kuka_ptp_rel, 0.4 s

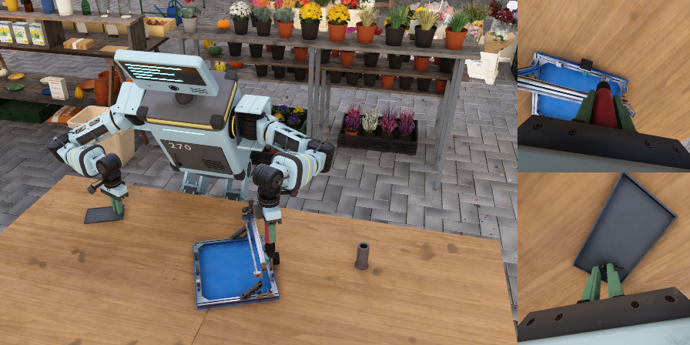R joints 81 57 -65 137 -112 98 93, 352 -233 18, -1 0 -100, -35 -94 0, 13. L joints 118 64 -74 90 86 -102 -35, 538 444 178, 4 4 -100, 86 50 6, 31. Torso joints 346. Base. Camera 1747 778 1190, -81 -25 -53, -28 96 -2

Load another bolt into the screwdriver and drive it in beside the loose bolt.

R: PTP_REL {A1 0.32, A2 -0.50, A3 0.13, A4 -0.99, A5 0.17, A6 0.17, A7 -0.56}
R: GRIP(0.0)
L: GRIP(0.0)
